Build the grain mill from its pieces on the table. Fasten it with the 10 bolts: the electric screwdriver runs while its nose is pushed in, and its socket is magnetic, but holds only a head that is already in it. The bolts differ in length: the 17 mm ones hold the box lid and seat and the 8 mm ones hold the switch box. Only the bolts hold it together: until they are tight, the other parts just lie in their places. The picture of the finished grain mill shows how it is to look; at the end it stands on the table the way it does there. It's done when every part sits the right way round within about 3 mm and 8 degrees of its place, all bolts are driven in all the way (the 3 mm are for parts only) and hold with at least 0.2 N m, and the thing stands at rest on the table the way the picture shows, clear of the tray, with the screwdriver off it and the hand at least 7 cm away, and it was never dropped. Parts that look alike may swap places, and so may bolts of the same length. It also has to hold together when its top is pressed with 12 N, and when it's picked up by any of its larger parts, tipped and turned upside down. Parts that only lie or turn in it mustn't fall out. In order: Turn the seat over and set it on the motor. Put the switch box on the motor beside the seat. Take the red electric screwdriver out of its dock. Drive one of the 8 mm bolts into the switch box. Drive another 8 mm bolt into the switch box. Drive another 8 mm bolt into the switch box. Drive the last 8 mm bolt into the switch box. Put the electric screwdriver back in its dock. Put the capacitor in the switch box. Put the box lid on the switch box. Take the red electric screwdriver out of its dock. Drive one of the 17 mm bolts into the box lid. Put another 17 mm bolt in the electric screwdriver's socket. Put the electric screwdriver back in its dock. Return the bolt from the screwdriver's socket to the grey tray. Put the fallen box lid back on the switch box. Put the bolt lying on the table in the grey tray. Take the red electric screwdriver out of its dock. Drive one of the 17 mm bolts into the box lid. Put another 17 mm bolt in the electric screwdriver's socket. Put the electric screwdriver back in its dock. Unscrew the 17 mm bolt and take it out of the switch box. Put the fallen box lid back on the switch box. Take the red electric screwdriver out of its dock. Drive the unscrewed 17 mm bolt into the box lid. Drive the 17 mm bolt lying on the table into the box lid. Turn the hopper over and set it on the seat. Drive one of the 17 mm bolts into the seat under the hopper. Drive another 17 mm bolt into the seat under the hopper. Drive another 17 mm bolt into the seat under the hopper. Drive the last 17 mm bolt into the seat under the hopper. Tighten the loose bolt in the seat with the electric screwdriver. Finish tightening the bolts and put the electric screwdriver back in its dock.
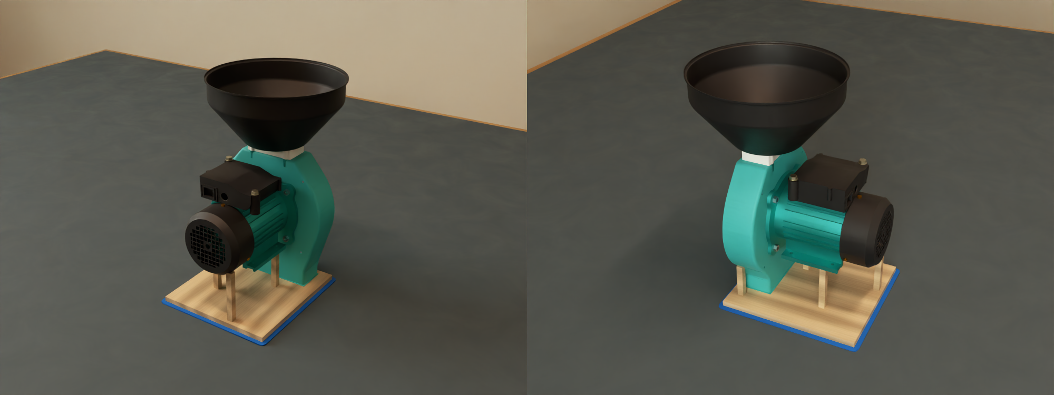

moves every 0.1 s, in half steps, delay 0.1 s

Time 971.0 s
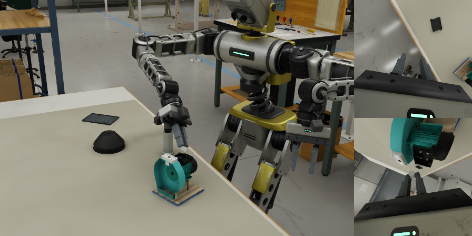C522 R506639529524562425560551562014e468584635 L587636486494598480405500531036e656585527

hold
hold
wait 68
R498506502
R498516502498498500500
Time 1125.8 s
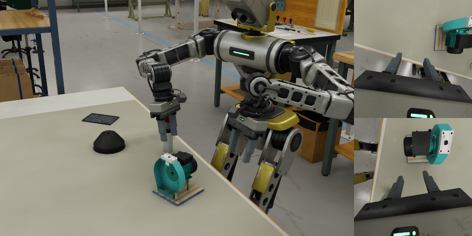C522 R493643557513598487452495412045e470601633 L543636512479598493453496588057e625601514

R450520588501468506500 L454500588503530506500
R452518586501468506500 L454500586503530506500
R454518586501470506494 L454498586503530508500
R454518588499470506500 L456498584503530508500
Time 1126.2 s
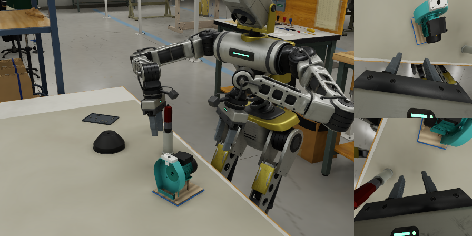C522 R482648576510599490475493403039e463602652 L533636531473596500475493597057e614605514

R452518588499468506496 L456498584501530508500
R452518588500468504500 L454500586501530508500
R452518586502470504494e498488585 L452500586501530510500
R452518586501470506500 L452498586501530510500
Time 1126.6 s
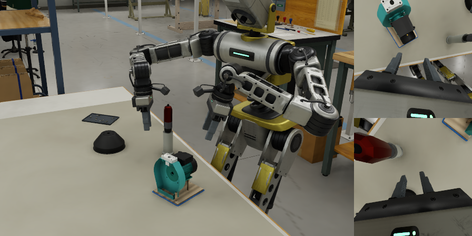C522 R471652596509599492499492400029e462601673 L523636551468595508499491600057e600609515

R452518588501468506500 L454498586501530510500
R452520590500468504500 L454498584499528510500
R454520588500468504494 L452498584499528512500e434504524
R452520586501470506500 L452498586499530512500
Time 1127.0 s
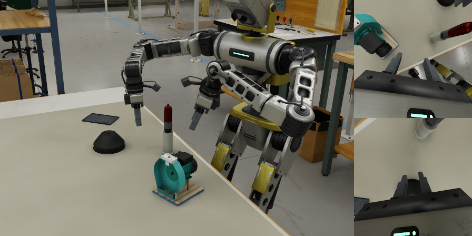C522 R461656616507600493524492403023e465598691 L512635570464592515522492597057e585611520

R452522586503470506496 L454498586499528512500
R452522588502468504500 L454498584497528512500
R452520588500468504494 L455498580497526512500
R450518586500468504500 L462498571499522512500
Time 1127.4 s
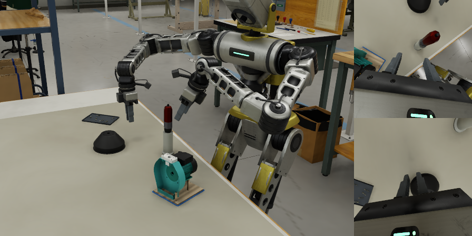C522 R450661635505600495546494412013e471594705 L502635589460589522543497590057e571612528

R452518586502468504497 L472498554499518510503
R456518588502468504500 L482500536499512506500
R454518588500468504500 L490498521500506504500
R452520586500468504500 L497500508500502502500
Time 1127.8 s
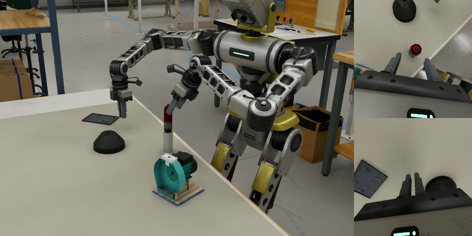C522 R439665655503600497567496426010e477590714 L497634598457587526551500586060e565612532

R452520586502468504500
R452520586502468504500
R455518582502470504500
R459516575502474504500
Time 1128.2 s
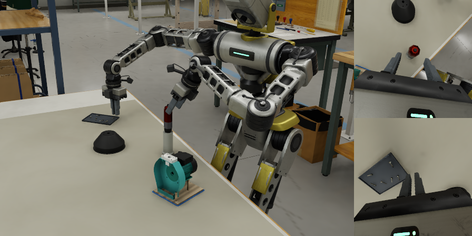C522 R429669674501600499582498443010e480588718 L497635598457587526552500586060e565612532

R467512560502478504500
R478508539502484502500
R488504520
R495502507
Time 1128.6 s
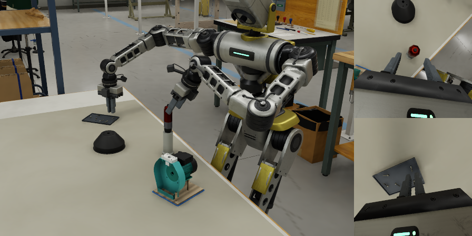C522 R424671683501600500589500454010e480588718 L497635598457587526552500586060e565612532

hold
R500500500
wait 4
R500500500500498500500
hold
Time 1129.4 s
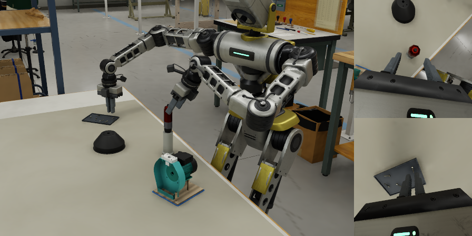C522 R424671684500600500589500454010e480588718 L497635598457587526551500586060e565612532

hold
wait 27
L496504500
L492512503500502498500
L489524507
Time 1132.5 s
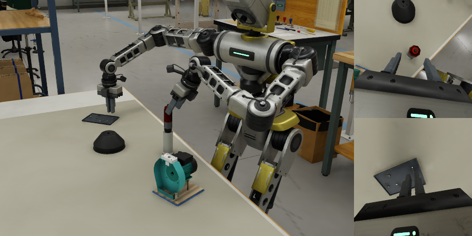C522 R424671684500600500589500454010e480588718 L496636598458587526552500585060e565613533

L485532510
L481538510498502500500
L479540513498502498500
L481538512
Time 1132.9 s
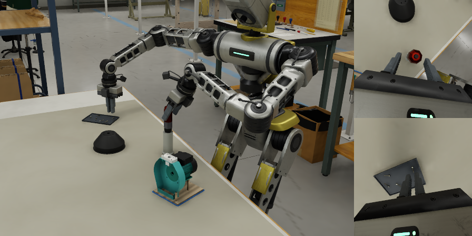C522 R424671684500600500589500454010e480588718 L492644600459587526553500585060e563616536

L485534510
L487526508
L491518505
L494510503
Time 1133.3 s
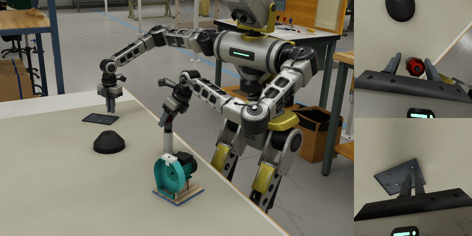C522 R424671684500600500589500454010e480588718 L489650602459588526553500585060e562618539

L496506502
hold
L500500500
L502500500500500500460
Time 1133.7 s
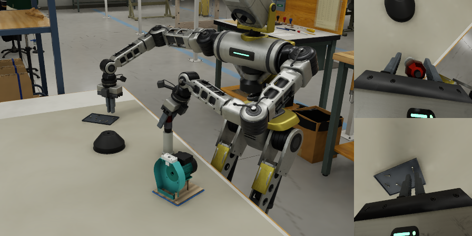C522 R424671684500600500589500454010e480588718 L489651603459588526553500585060e562619539

L500500500500500500460
L500500500500500500460
L500500500500500500490
L500500500500500500490
L500496500500500500490
L500494500
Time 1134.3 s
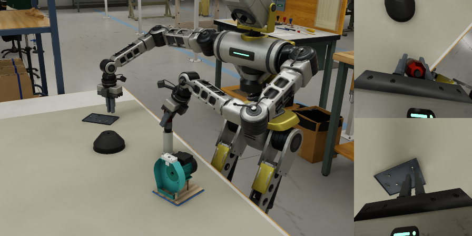C522 R424671684500600500589500454010e480588718 L489651602459588525553500585030e562619539

L500484500
L500472500
L500458500
L500446500
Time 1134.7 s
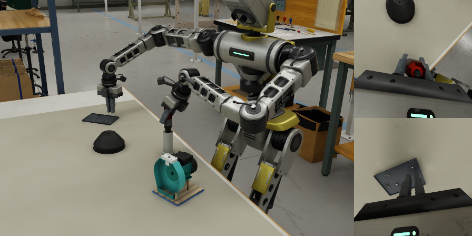C522 R424671684500600500589500454010e480588718 L489645602459588525553500585030e561616539

L500436500
L500428500
L500430500
L500442500
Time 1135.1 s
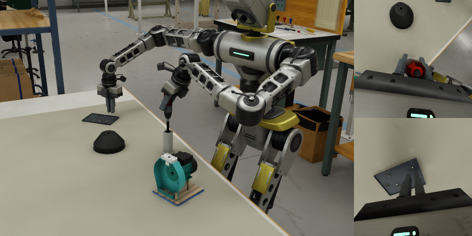C522 R424671684500600500589500454010e480588718 L489630602459588525553500585030e557609539

L500458500
L500472500
L500484500
hold
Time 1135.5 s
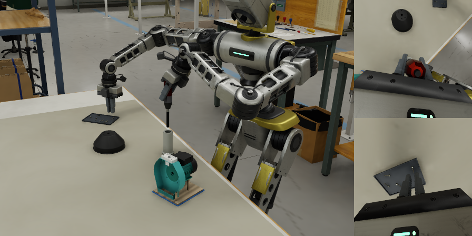C522 R424671684500600500589500454010e480588718 L489624602459588525553500585030e555605539

hold
L500498500
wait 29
R500498500
hold
Re505510505 L500496500
Re507520507
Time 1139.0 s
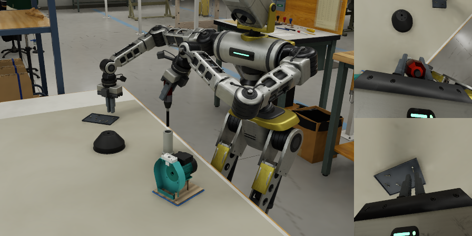C522 R424671684500600500589500454010e480589718 L489624602459588525553500585030e555606539

Re507524509
Re507526509
Re507530507
Re507530507
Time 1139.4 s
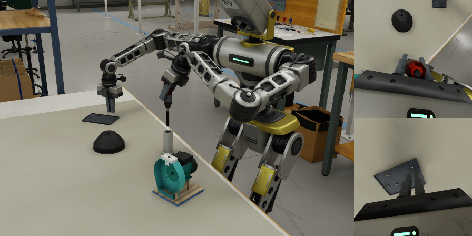C522 R424671684500600500589500454010e482595720 L489624602459588525553500585030e553609540

Re507530507
Re507528505
Re505526505 L500500500
hold
